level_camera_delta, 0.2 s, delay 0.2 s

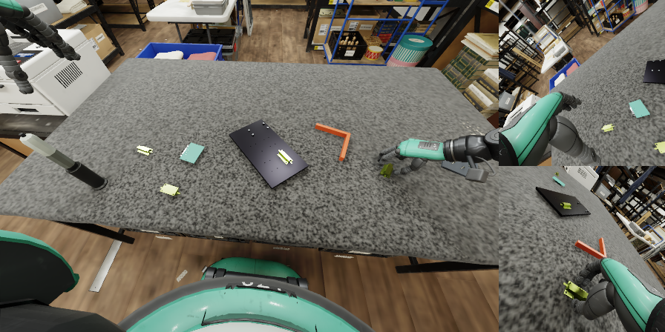R 462 488 312, -5 100 3, -76 -6 65, 32, tips 15 24 125, 24 71 126, 7 71 126, -10 40 66, -21 39 60. L -376 162 331, 0 100 0, -11 0 -99, 96, tips 15 12 123, 21 -106 124, 4 -106 125, -13 -107 122, -28 -104 102. Base. Camera 508, -1 83 55, 100 1 0

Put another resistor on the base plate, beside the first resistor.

R499502500500500499489t500508499i499495499m500496499r500500500l500500499
